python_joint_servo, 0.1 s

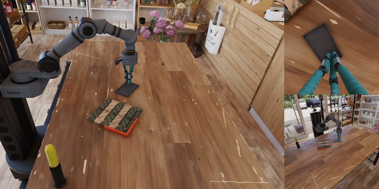R joints 6 -17 43 70 -23 80 -84, 654 68 36, 0 0 -100, -95 30 0, 9. Torso joints 585. Base. Camera 624 -1090 802, 9 80 -60, 100 -6 6
arm.servo_j([0.109, -0.303, 0.742, 1.230, -0.399, 1.392, -1.470])
arm.gripper.move(0.009)
torso.move(0.585)
base.move(0.000, 0.000, 0.000)

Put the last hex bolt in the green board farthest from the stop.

arm.servo_j([0.110, -0.302, 0.738, 1.229, -0.401, 1.398, -1.477])
arm.gripper.move(0.008)
